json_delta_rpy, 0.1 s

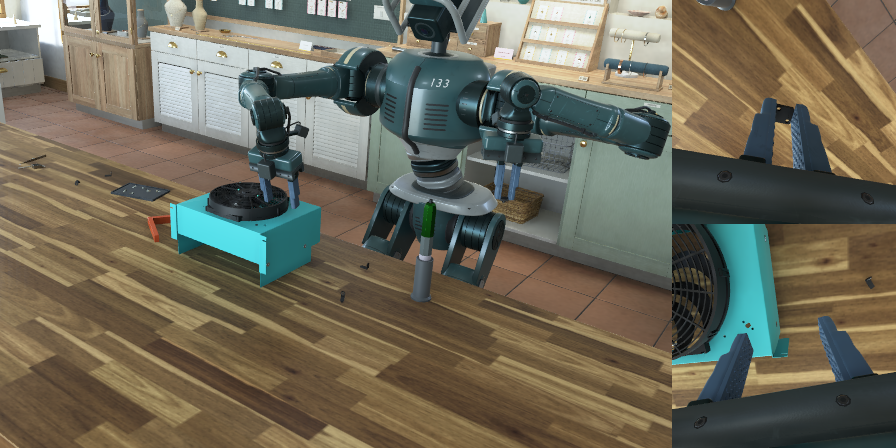R 500 -102 214, -26 -3 -97, -11 99 0, 60. L 326 339 294, -1 -1 -100, -52 86 0, 16. Base. Camera 1637 850 770, -76 -53 -38, -59 80 5

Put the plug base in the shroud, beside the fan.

{"left": {"grip": 0.00}, "base": {"forward": 0.0, "left": -2.4, "turn_left": 0.0}}
